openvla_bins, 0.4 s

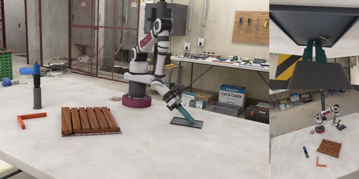R 275 149 1354, 67 73 -14, 40 -20 89, 6. Camera 468, 5 -97 -24

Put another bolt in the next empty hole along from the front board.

134 97 124 135 120 118 0
